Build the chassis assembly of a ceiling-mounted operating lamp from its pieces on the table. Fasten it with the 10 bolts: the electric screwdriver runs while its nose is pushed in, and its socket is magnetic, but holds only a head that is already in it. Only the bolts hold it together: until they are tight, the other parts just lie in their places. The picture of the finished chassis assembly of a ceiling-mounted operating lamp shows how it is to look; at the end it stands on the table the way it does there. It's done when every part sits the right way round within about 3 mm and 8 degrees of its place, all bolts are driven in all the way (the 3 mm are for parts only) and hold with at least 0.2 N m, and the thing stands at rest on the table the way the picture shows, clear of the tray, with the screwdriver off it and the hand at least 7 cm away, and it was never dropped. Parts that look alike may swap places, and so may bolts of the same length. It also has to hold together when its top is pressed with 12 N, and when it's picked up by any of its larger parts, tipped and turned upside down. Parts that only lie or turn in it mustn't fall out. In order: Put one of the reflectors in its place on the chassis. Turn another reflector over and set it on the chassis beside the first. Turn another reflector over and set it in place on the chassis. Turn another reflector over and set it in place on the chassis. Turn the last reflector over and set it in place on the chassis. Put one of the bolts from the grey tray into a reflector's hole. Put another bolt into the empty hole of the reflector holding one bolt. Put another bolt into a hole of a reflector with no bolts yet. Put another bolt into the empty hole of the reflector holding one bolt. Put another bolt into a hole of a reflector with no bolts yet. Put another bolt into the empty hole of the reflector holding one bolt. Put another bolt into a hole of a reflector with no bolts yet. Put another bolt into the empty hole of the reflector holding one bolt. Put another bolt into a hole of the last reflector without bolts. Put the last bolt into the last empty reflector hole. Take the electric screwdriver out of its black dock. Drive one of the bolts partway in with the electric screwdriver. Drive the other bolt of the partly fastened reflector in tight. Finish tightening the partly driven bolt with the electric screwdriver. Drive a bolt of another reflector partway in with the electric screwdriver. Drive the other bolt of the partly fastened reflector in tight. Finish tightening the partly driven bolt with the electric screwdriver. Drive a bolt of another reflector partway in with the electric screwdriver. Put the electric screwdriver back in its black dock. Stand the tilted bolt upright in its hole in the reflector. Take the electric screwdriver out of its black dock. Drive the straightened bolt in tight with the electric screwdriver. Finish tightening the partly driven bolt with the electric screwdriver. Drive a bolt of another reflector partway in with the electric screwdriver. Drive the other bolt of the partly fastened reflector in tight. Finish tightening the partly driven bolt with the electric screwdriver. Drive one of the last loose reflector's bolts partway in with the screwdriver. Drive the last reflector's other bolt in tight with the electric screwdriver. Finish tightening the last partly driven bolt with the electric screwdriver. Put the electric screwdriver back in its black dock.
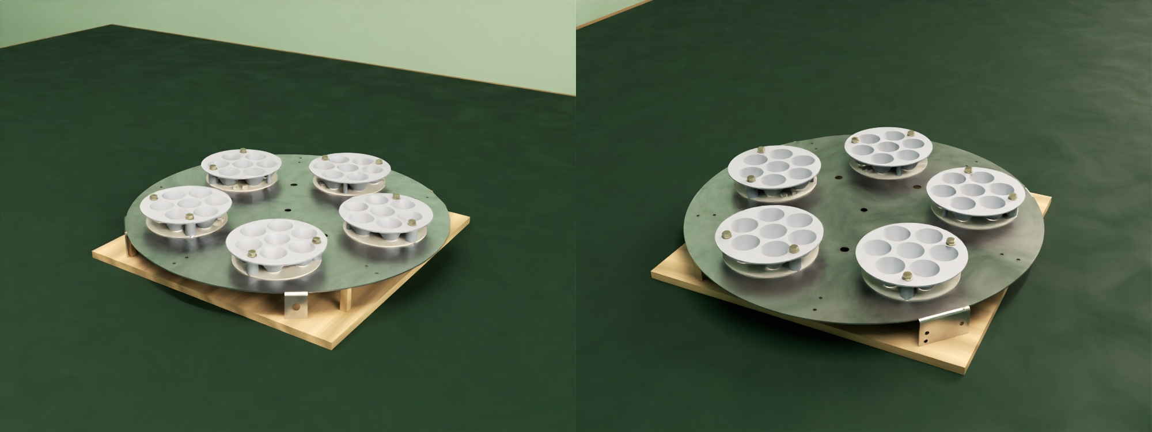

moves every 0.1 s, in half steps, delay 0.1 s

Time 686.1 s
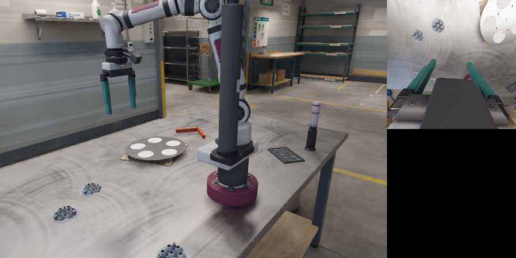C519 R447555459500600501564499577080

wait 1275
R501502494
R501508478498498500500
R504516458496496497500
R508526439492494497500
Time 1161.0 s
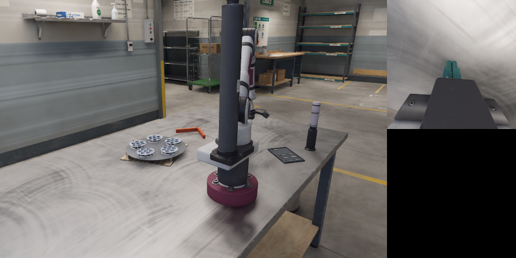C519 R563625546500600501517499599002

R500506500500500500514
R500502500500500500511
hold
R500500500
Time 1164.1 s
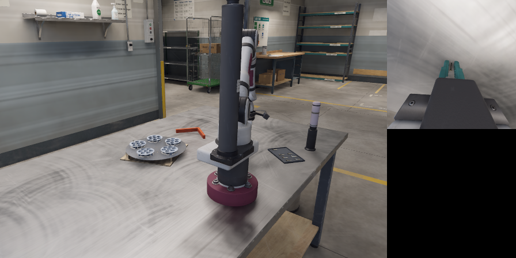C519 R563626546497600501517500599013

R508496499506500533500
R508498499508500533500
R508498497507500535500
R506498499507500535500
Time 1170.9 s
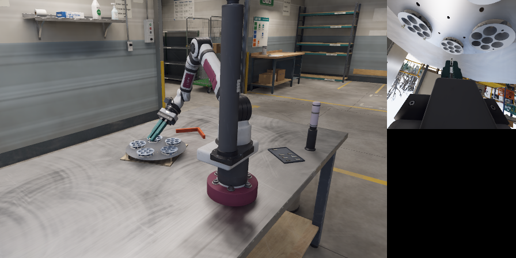C519 R454604518447563443581518444006

R454522480476512485500
R473526488485508490500
R487524494
R496516497
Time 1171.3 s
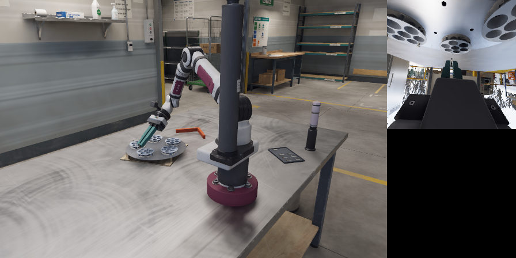C519 R446609514450559437578499437006

R500508500
hold
hold
hold
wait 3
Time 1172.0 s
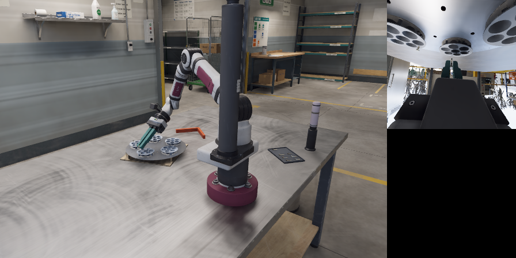C519 R446610514449559438577499436006

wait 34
R500504500
R498508500
R498508500
R500508498
hold
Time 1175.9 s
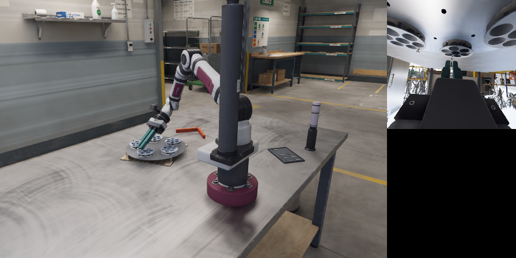C519 R445611514449559438577499437006

R500502500
hold
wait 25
R500500500498500500500
R500502500496500501500
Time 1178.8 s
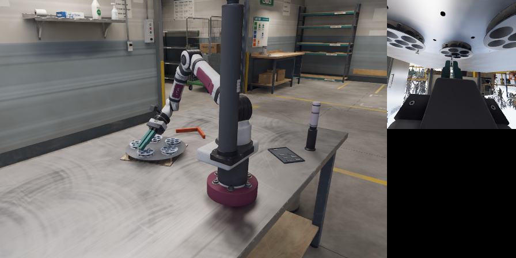C519 R445612514449559438577499436006

hold
R500502500
R500504500
R500506500
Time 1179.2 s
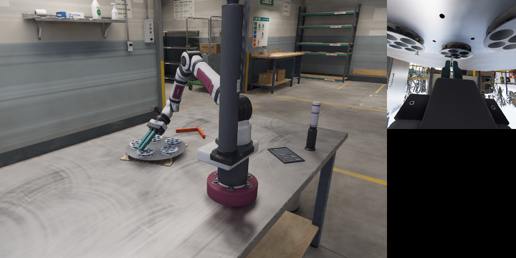C519 R446613514449558436577498437006

hold
hold
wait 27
R500502500
hold
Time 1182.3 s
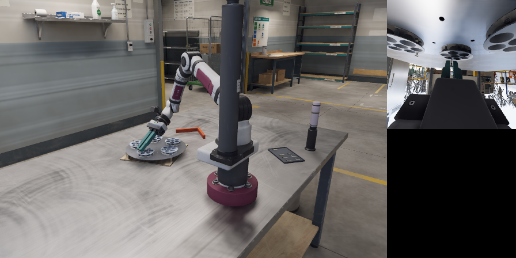C519 R446613514449558436577499437006

R500502500
R500502500500500500507
hold
hold
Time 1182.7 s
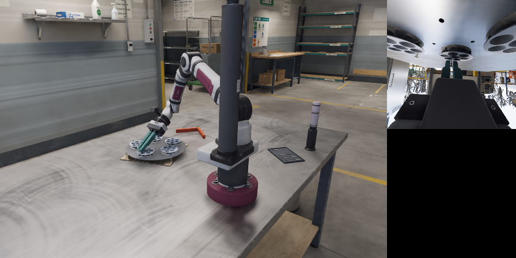C519 R446614514449558436577499437006

hold
hold
hold
hold
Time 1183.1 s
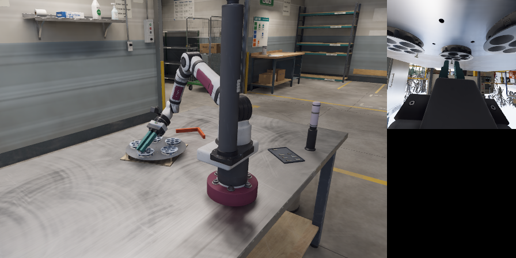C519 R446614514449558436577499437013

hold
hold
hold
hold
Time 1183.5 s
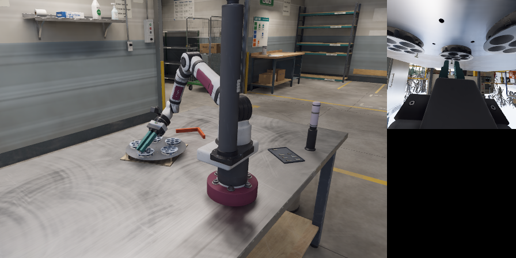C519 R446614514449558436577499437013

hold
hold
hold
hold
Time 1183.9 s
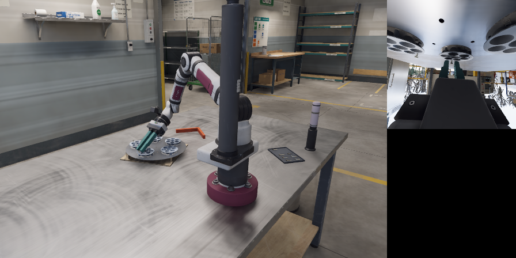C519 R446614514449558436577499437013

hold
hold
hold
hold
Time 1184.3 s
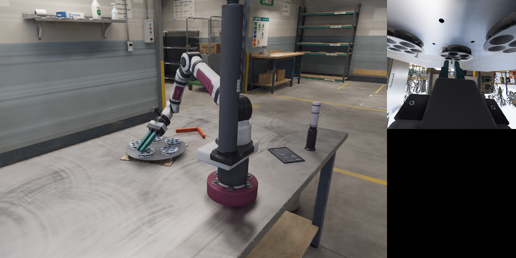C519 R446614514449558436577499437013

hold
hold
hold
hold
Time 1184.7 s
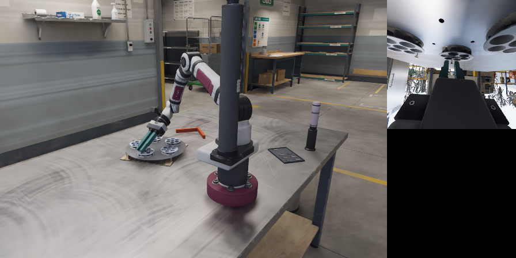C519 R446614514449558436577499437013

hold
hold
hold
hold
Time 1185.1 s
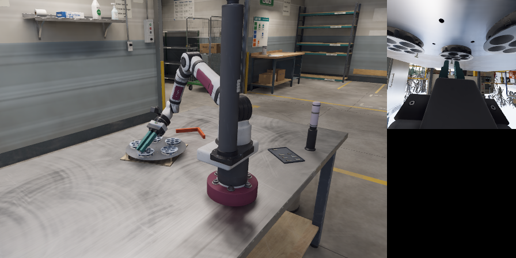C519 R446614514449558436577499437013

hold
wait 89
R500498500
R500494500
R502488500
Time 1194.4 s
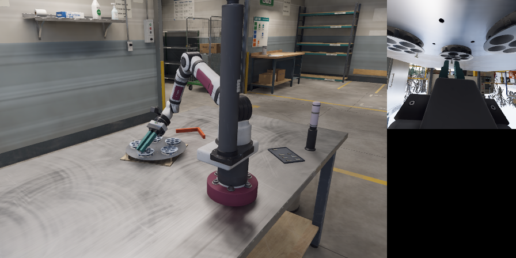C519 R446614514449558436577499437013

R506480503500500498500
R521476507501502492500
R541476510504502484500
R563482515507502475500
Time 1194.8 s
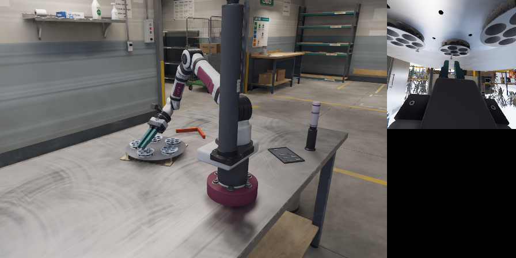C519 R448610514450559437577497436013

R582492521509502467500
R595502525507504463500
R601508526507504461500
R606510524510504459500
